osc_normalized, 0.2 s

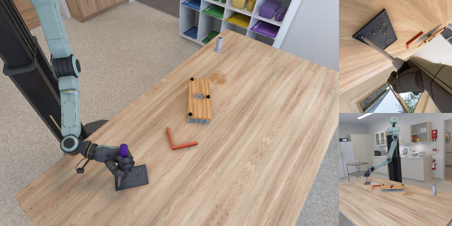R 203 -624 156, 40 -91 6, 84 35 -42, 0, tips 44 75 124, 27 49 78, 7 48 78, -13 45 70. Base. Camera 229 -986 945, 21 59 -78, 94 -34 0

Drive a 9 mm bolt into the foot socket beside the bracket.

[0.108, 0.069, -0.051, -0.035, 0.161, 0.158, 1.00, 0.000, 0.000, 0.000, 0.000, 0.000, 0.000, 0.000, 0.000, 0.000, 0.000, 0.000, 0.000, 0.000, 0.000, 0.000]
